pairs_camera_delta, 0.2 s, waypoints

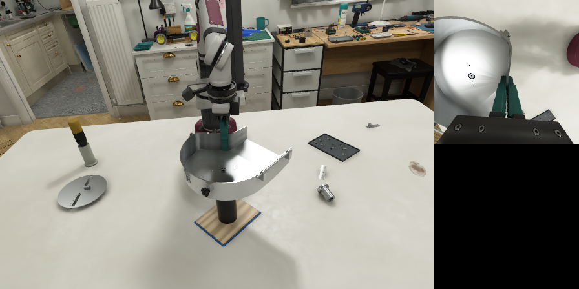R 22 0 752, 8 81 59, 14 -59 79, 3. Camera 613, -9 -83 -56

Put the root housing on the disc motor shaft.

position x=+1 y=+2 z=+4 rotation rx=-4.2 ry=+0.2 rz=+0.1 grip=-3
